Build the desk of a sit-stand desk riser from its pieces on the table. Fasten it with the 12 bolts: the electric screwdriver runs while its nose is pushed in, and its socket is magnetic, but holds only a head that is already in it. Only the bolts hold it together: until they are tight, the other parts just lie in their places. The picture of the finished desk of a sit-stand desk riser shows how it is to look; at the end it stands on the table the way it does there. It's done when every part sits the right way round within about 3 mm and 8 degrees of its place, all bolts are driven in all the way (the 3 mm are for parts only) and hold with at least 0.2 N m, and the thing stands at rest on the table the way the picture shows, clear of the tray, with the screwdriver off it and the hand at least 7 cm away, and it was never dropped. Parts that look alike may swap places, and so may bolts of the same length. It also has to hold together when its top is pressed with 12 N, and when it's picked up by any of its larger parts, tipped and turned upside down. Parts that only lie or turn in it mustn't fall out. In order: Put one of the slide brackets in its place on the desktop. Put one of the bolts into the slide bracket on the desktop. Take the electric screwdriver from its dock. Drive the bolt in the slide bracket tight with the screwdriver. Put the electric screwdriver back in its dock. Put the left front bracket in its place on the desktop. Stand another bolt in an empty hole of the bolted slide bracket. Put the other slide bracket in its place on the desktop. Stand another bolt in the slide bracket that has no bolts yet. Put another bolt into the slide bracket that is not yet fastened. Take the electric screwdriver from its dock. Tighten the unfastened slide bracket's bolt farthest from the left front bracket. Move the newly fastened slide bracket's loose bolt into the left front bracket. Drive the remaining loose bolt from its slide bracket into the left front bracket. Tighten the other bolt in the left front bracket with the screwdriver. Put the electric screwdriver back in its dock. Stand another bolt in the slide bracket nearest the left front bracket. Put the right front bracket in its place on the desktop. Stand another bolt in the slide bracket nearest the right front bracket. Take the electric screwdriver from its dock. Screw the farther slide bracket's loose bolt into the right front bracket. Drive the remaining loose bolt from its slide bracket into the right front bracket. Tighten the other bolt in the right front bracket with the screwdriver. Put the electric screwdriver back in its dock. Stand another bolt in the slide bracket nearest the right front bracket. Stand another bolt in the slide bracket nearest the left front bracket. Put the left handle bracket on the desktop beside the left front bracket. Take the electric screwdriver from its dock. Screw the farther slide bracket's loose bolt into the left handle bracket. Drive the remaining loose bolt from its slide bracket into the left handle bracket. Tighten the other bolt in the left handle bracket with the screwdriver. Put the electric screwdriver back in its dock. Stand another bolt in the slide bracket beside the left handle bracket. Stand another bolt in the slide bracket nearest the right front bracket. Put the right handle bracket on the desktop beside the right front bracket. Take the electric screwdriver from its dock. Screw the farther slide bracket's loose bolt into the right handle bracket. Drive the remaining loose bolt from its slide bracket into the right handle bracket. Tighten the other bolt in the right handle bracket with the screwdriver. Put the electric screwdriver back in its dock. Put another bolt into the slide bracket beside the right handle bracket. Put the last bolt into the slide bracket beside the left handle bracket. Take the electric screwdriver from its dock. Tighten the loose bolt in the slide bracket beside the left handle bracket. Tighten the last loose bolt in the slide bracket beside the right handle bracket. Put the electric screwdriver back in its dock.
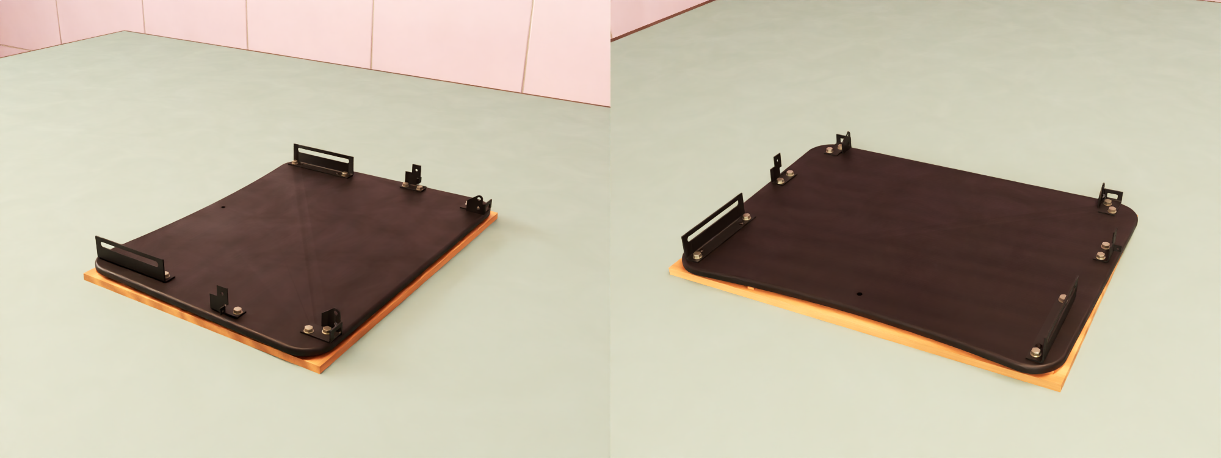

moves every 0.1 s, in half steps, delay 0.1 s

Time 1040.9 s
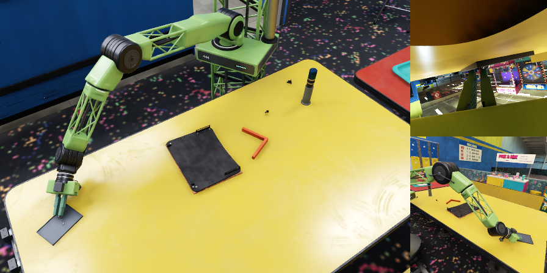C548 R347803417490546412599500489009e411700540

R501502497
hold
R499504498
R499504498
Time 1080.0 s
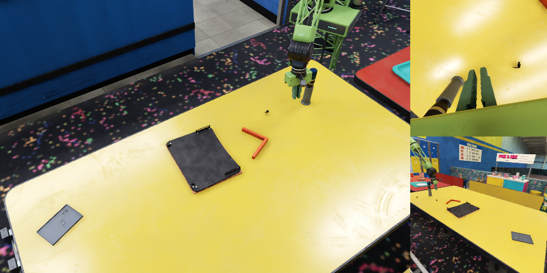C548 R597783559505599485405500470010e618630635

hold
hold
hold
hold
hold
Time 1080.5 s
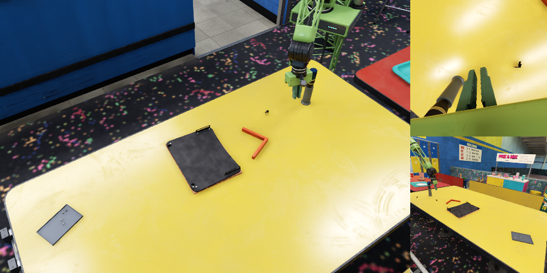C548 R597783559505599486405500470010e619630635

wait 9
R500498500
R501486502499502498500
R501468506497506499505
R502442513496510497500
R505424515495514494500
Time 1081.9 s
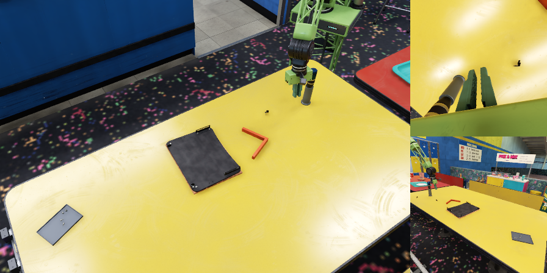C548 R597779560505599484404501472016e619627637

R502410519494520492500
R501406521495524489500
R502406528495526485500
R502410532495526485506
